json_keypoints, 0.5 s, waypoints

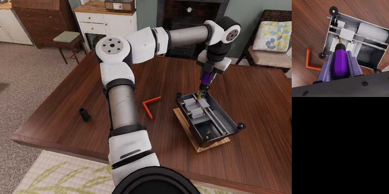R 761 -165 292, 10 -6 -99, -52 -86 0, 29. Base. Head 11 48. Camera 248 15 694, 66 13 -74, 19 -98 0
{"arm": {"points": [748.4, -157.4, 411.3, 773.4, -143.8, 292.2, 748.2, -185.7, 292.2]}, "base": [0.0, 0.0, 0.000], "head": [0.189, 0.839]}

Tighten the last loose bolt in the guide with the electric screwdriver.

{"arm": {"points": [752.7, -143.6, 410.3, 779.0, -137.3, 291.9, 759.9, -169.0, 291.8]}, "base": [-0.1, -0.2, 0.000]}
